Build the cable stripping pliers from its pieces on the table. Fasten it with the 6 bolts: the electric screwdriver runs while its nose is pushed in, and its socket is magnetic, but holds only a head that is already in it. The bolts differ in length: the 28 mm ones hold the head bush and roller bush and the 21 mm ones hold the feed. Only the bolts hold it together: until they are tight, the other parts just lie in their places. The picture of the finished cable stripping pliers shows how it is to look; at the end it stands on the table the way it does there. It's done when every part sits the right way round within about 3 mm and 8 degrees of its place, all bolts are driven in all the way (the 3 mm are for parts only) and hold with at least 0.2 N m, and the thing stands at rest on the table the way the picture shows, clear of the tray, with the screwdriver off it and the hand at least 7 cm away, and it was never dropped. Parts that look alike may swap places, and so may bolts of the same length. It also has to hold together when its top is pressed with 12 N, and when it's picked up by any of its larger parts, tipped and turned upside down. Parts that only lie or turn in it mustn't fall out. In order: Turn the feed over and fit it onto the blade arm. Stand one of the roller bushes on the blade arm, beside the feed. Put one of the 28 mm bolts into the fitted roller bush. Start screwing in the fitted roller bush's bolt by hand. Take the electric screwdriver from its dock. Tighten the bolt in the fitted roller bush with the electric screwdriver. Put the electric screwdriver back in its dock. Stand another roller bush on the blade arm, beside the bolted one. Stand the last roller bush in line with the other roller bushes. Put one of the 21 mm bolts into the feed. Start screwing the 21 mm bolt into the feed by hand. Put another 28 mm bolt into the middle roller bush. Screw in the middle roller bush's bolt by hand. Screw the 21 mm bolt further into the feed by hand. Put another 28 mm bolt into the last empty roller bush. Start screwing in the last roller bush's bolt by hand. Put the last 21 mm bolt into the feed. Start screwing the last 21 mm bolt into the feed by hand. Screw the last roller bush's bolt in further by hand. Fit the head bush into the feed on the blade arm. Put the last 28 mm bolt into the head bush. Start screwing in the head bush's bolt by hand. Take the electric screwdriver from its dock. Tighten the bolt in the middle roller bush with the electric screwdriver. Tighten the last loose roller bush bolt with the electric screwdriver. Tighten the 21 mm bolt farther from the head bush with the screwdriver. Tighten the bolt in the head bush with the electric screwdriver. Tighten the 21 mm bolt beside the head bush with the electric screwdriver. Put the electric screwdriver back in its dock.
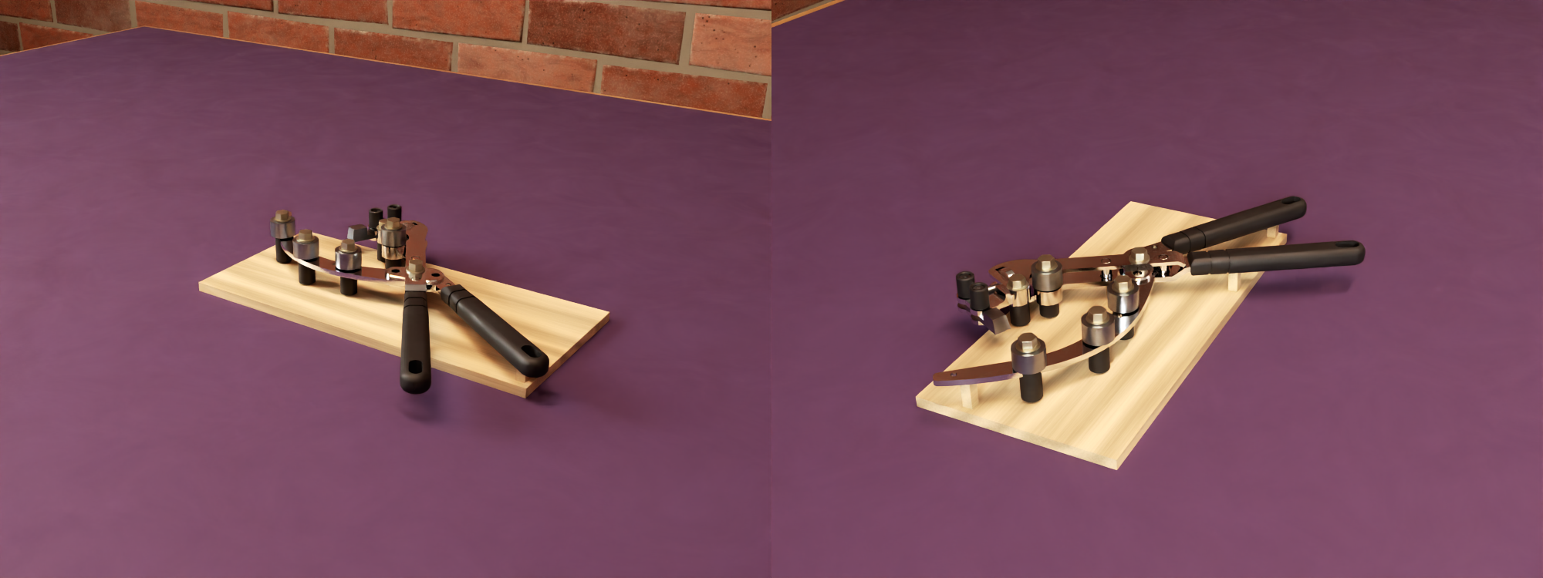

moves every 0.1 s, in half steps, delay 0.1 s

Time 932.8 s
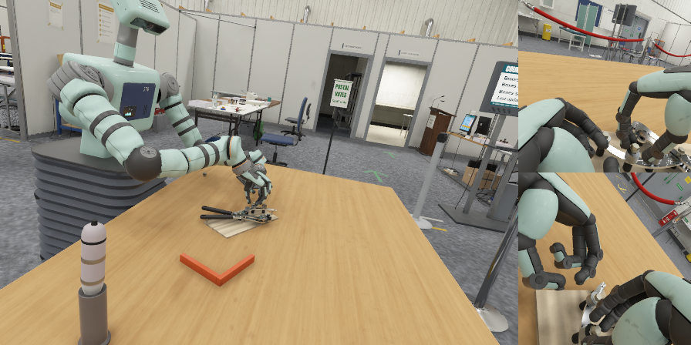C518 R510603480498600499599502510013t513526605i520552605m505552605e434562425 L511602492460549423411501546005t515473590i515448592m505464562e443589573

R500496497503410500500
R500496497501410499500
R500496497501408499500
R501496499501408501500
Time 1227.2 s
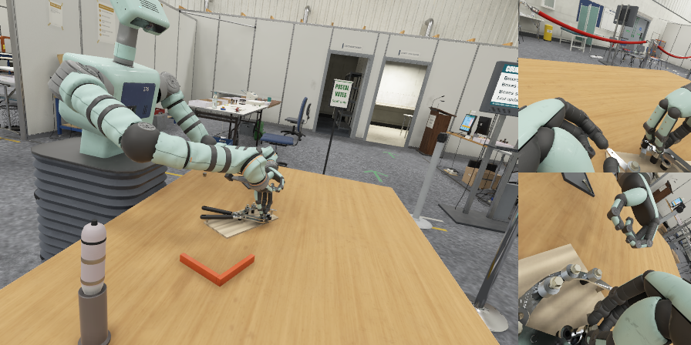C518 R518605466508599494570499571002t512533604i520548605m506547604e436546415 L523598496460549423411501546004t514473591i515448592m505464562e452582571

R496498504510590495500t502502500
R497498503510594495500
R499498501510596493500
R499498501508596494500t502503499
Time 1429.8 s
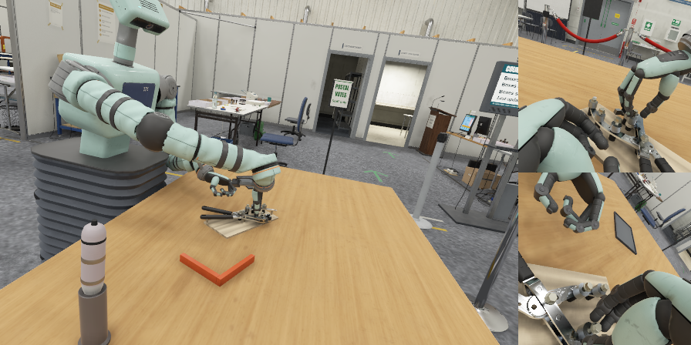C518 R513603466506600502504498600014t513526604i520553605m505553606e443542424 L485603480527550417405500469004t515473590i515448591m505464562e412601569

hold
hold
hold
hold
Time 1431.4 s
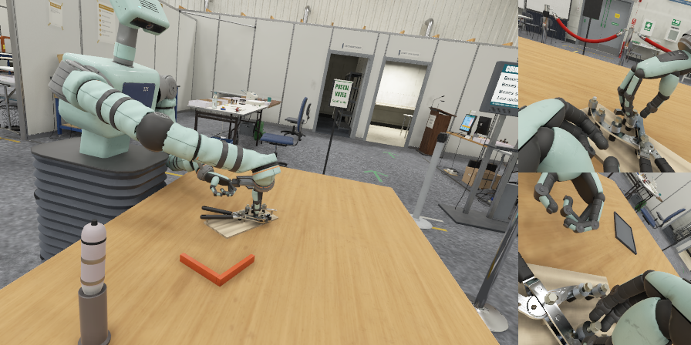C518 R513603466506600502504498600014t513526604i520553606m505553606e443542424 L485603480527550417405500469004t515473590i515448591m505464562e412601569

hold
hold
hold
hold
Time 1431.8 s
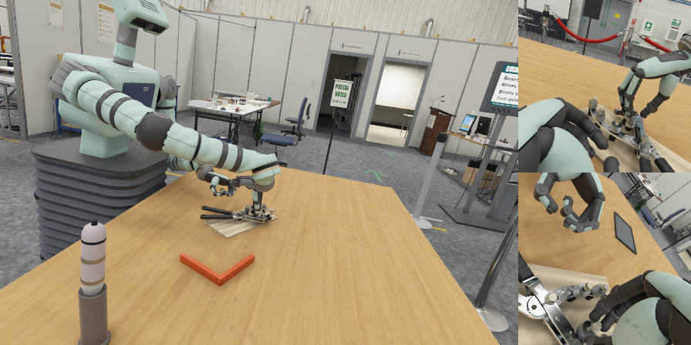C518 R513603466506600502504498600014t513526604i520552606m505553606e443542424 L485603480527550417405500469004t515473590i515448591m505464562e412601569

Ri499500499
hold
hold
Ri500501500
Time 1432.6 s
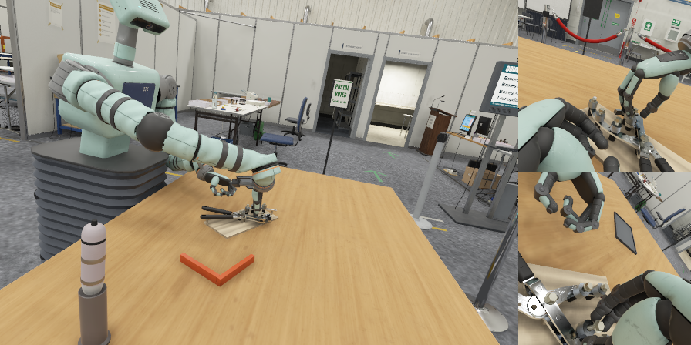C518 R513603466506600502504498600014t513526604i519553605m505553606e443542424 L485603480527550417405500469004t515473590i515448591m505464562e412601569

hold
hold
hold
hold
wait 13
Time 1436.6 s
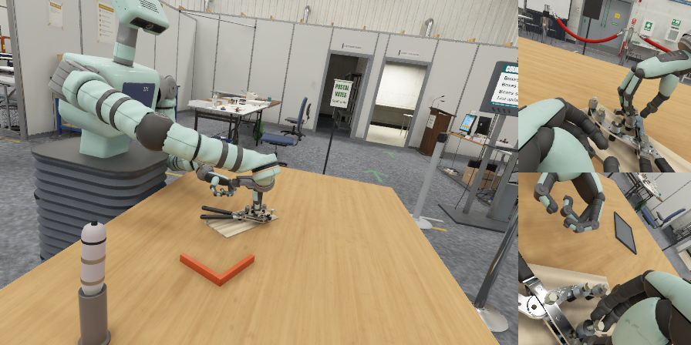C518 R513603466506600502504498600014t513526604i519553605m505553606e443542424 L485603480527550417405500469004t515473590i515448591m505464562e412601569

hold
hold
hold
hold
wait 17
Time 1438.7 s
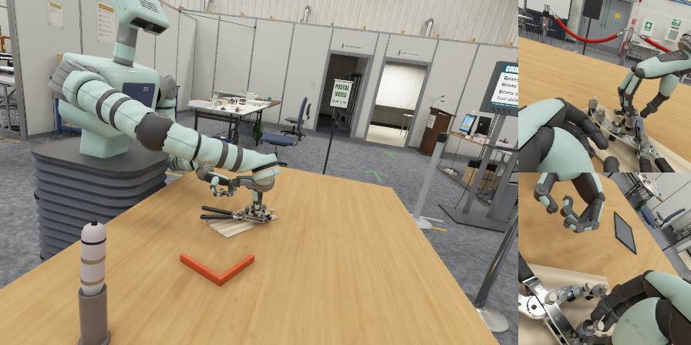C518 R513603466506600502504498600014t513526604i519553605m505553606e443542424 L485603480527550417405500469004t515473590i515448591m505464562e412601569

hold
hold
hold
hold
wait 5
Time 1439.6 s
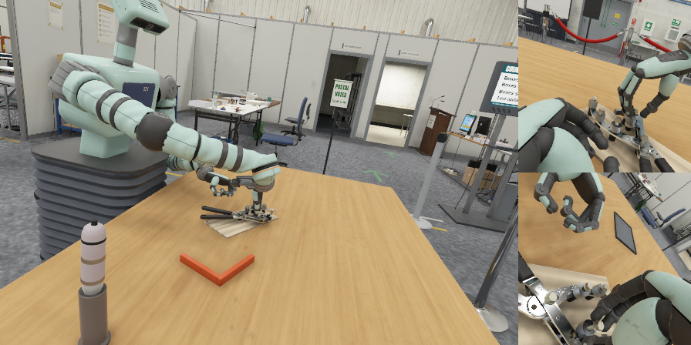C518 R513603466506600502504498600014t513526604i519553605m505553606e443542424 L485603480527550417405500469004t515473590i515448591m505464562e412601569

hold
hold
hold
hold
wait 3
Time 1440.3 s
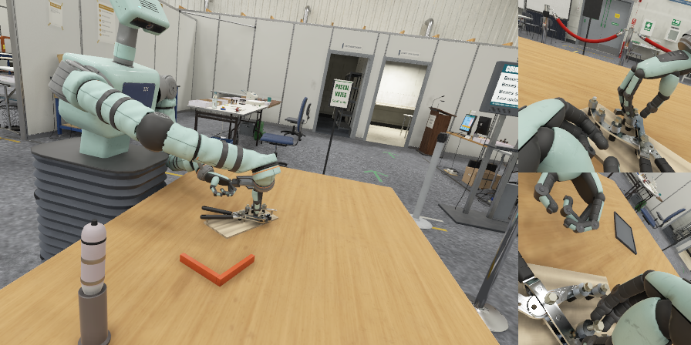C518 R513603466506600502504498600014t513526604i519553605m505553606e443542424 L485603480527550417405500469004t515473590i515448591m505464562e412601569

hold
hold
hold
hold
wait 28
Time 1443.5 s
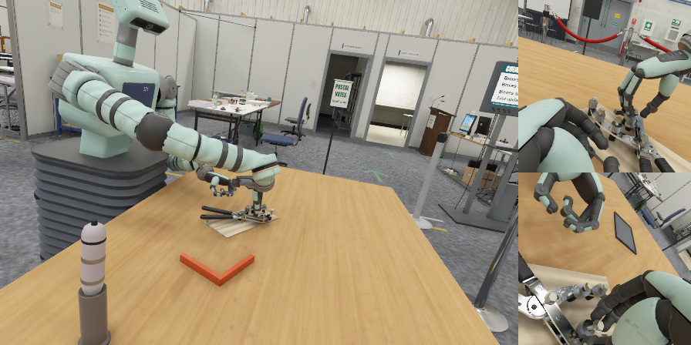C518 R513603466506600502504498600014t513526604i519553605m505553606e443542424 L485603480527550417405500469004t515473590i515448591m505464562e412601569

hold
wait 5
Rt500494500i500505501m500505500
Rt500493500i500507501m500507500
hold
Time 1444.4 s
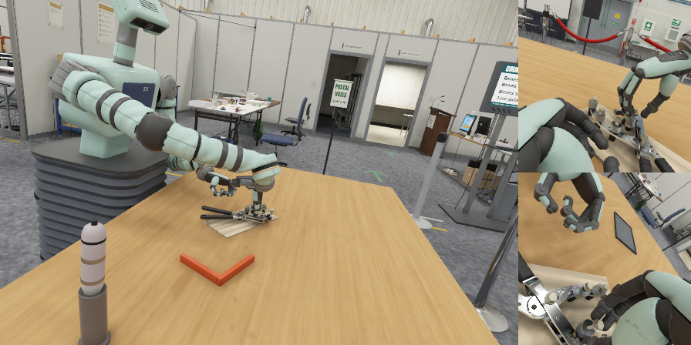C518 R513603466506600502504498600022t512522604i520557606m505556606e443542424 L485603480527550417405500469004t515473590i515448591m505464562e412601569

hold
hold
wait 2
R497496503496498502500
R497496503490494502500
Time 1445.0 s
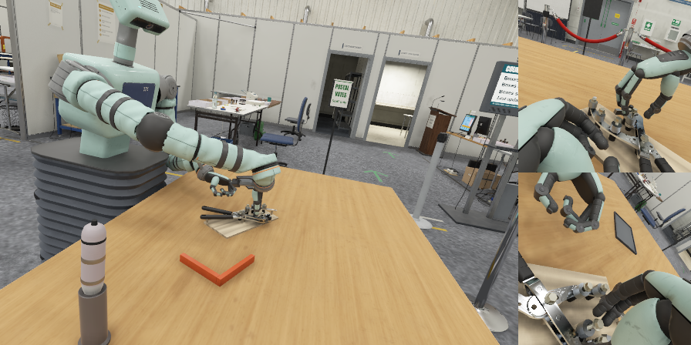C518 R513603466506600502504498600027t512520604i520560606m505560606e443542424 L485603480527550417405500469004t515473590i515448591m505464562e412601569

R497496506483490503500
R496496507479486505500
R496496507476484505500
R496498504479486505500
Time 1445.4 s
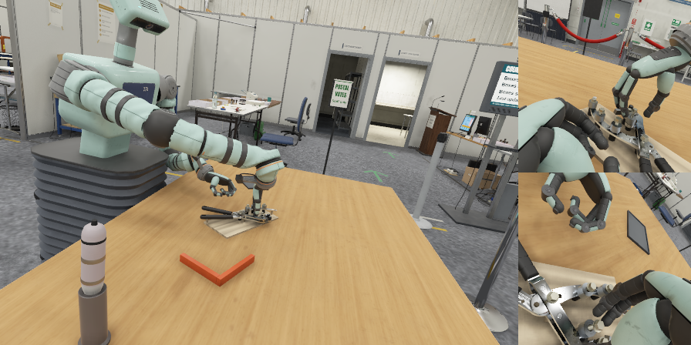C518 R513603466503599489495511599028t512520604i520560606m505560606e447539432 L485603480527550417405500469004t515473590i515448591m505464562e412601569

R494500503485490502500
R494502503489494500500
R496504502
R496506502
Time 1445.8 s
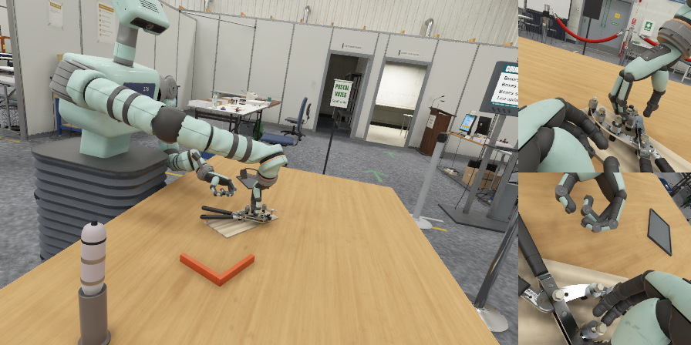C518 R513604467503598479488521597028t512520604i520560606m505560606e448538435 L485603480527550417405500469004t515473590i515448591m505464562e412601569

R499508501
R499506501
hold
R496498499
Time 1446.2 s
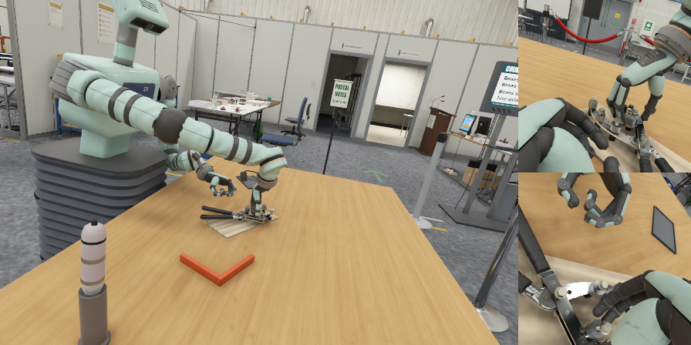C518 R513606467503598478488522597028t512520604i520560606m505560606e449540436 L485603480527550417405500469004t515473590i515448591m505464562e412601569

R496498499
hold
hold
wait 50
R499498501
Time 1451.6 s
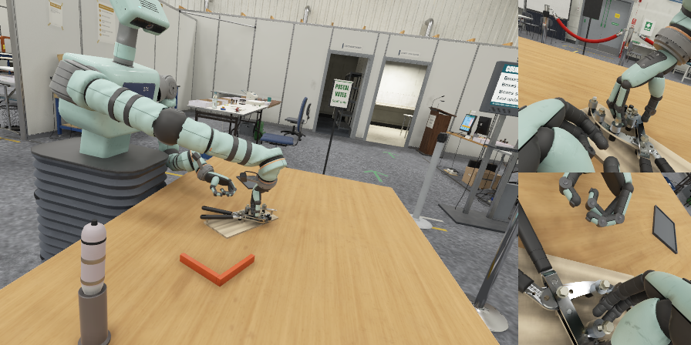C518 R513607467503598478488522597028t512520604i520560606m505560606e449540436 L485603480527550417405500469004t515473590i515448591m505464562e412601569

hold
R499496499
hold
R499496499
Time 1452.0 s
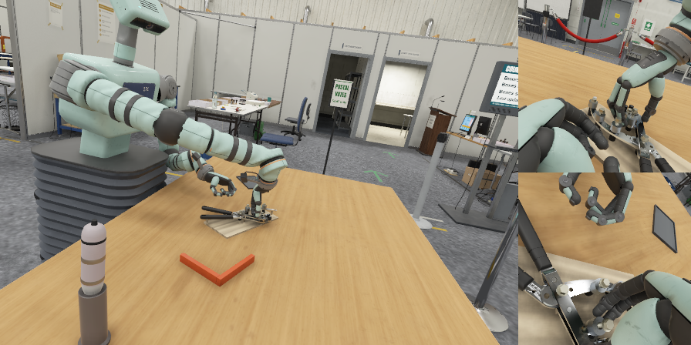C518 R513607466503598478488522597028t512520604i520560606m505560606e449540437 L485603480527550417405500469004t515473590i515448591m505464562e412601569

hold
hold
R499496499
hold
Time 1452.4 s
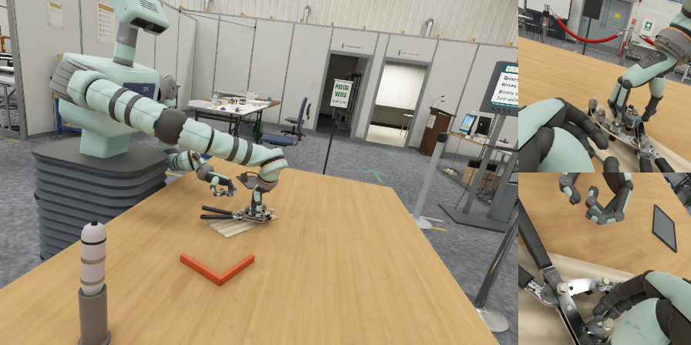C518 R514607466503598478488522597028t512520604i520560606m505560606e449540437 L485603480527550417405500469004t515473590i515448591m505464562e412601569

R497496500
R497496500
hold
hold
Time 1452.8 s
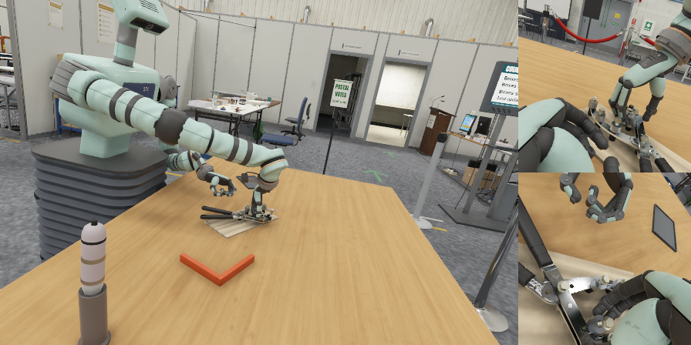C518 R514607466503598478488522597028t512520604i520560606m505560606e449540438 L485603480527550417405500469004t515473590i515448591m505464562e412601569

R497496500
hold
hold
hold
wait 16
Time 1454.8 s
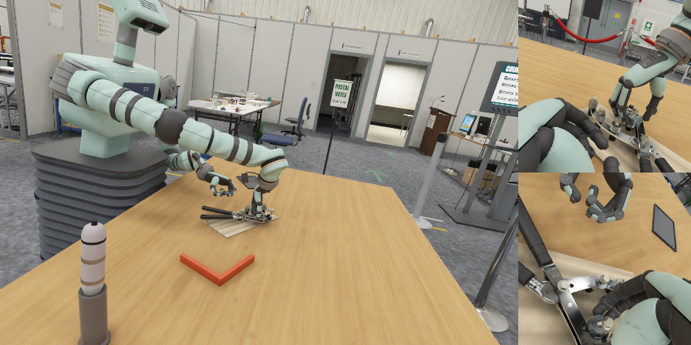C518 R514607466503598478488522597028t512520604i520560606m505560606e449540438 L485603480527550417405500469004t515473590i515448591m505464562e412601569

hold
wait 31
R497496500
R499496499
hold
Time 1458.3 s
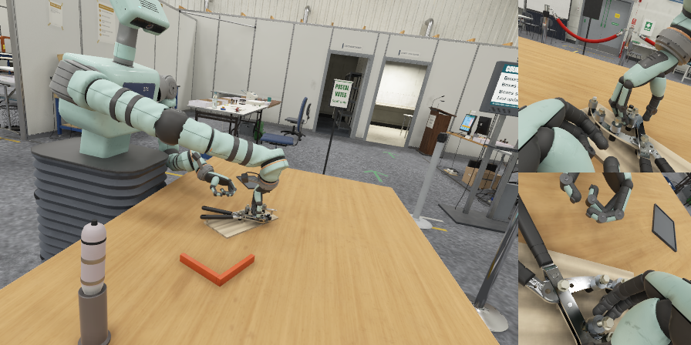C518 R514607465503598478488522597028t512520604i520560606m505560606e449540438 L485603480527550417405500469004t515473590i515448591m505464562e412601569

hold
R497496500
hold
R497494500
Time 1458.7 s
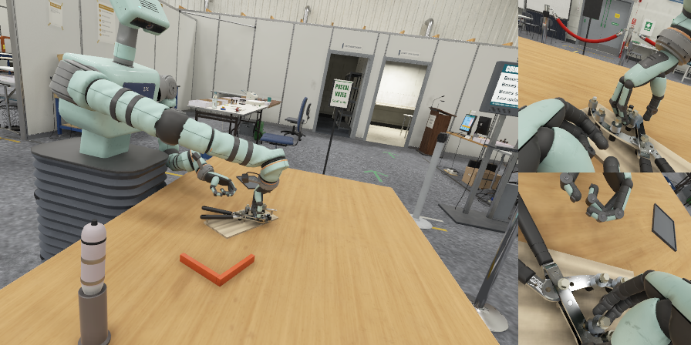C518 R514607465503598478488522597028t512520604i520560606m505560606e449540438 L485603480527550417405500469004t515473590i515448591m505464562e412601569

hold
R497496500
hold
hold
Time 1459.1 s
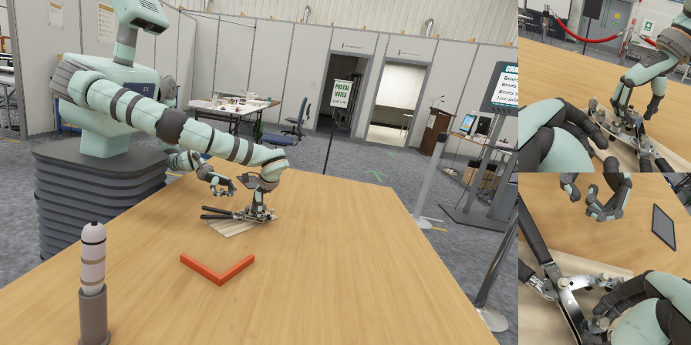C518 R514606465503598478488522597028t512520604i520560606m505560606e449540439 L485603480527550417405500469004t515473590i515448591m505464562e412601569

hold
hold
hold
hold
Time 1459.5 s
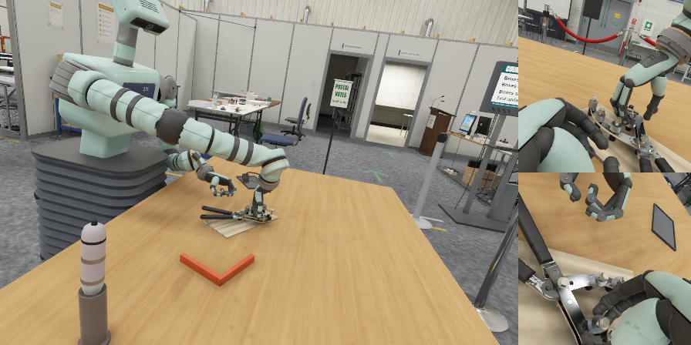C518 R514606465503598478488522597028t512520604i520560606m505560606e449540439 L485603480527550417405500469004t515473590i515448591m505464562e412601569

hold
hold
hold
hold
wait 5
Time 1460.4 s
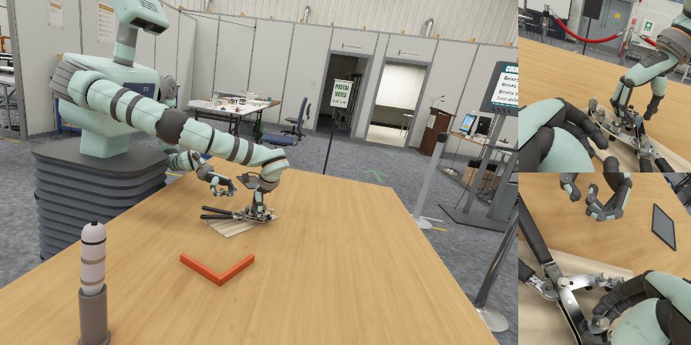C518 R514606465503598478488522597028t512520604i520560606m505560606e449540439 L485603480527550417405500469004t515473590i515448591m505464562e412601569

hold
hold
hold
hold
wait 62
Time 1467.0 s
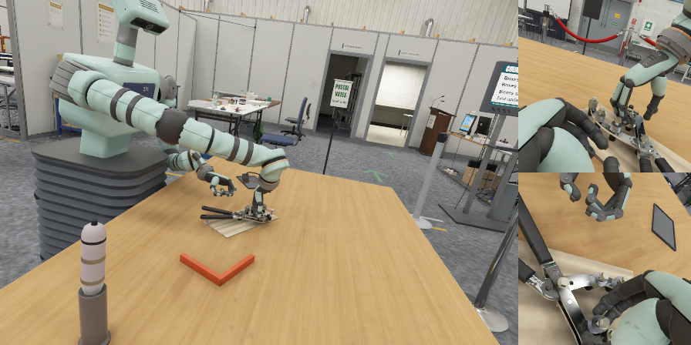C518 R514606465503598478488522597028t512520604i520560606m505560606e449540439 L485603480527550417405500469004t515473590i515448591m505464562e412601569

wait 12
R496496502
hold
R496494504
R495492506503500500500
R495488506510506501500
R496486504517514502500
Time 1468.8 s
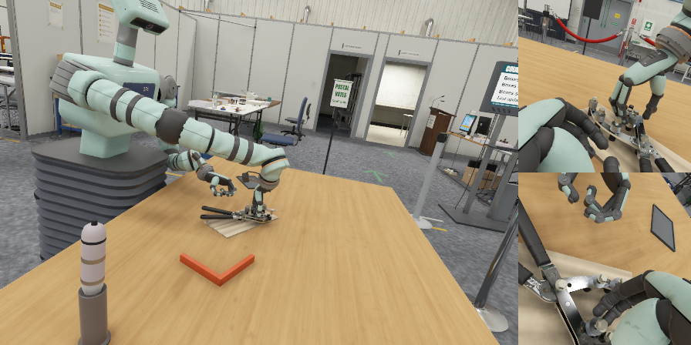C518 R514606466502598480489520597028t512520604i520560606m505560606e449540437 L485603480527550417405500469004t515473590i515448591m505464562e412601569

R496488502520518502500
R497492500523518502500
R497494500518514501500
R494496500511510500500
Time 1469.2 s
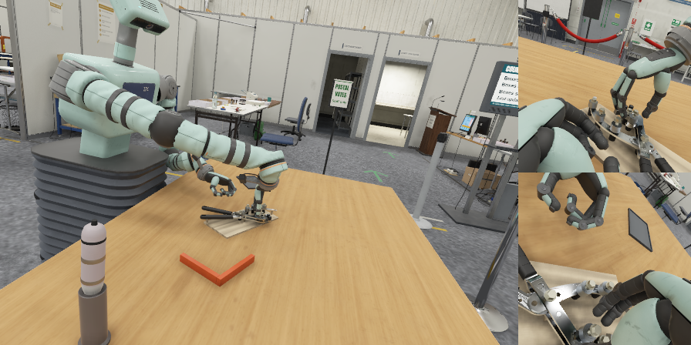C518 R514604467499600495502505600028t512520604i520560606m505560606e447542432 L485603480527550417405500469004t515473590i515448591m505464562e412601569

hold
hold
R496498502501500499500
hold
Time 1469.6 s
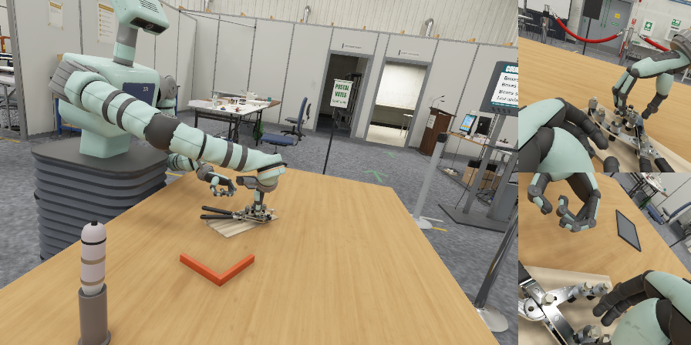C518 R514604467499600499505501600028t512520604i520560606m505560606e446543430 L485603480527550417405500469004t515473590i515448591m505464562e412601569

R497496500500500500500
hold
hold
hold
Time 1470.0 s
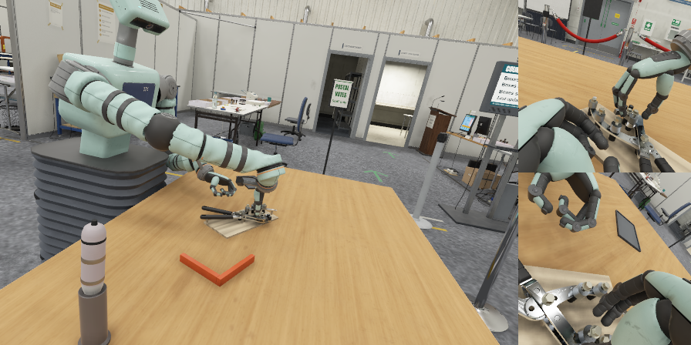C518 R514604467499600499505501600028t512520604i520560606m505560606e446543430 L485603480527550417405500469004t515473590i515448591m505464562e412601569

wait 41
Rt500502500i500497499m500497499
Rt501504499
Rt501506499i500496499m500497499
R497498500
R496500499
R494500500t500502500i500499500m500499500
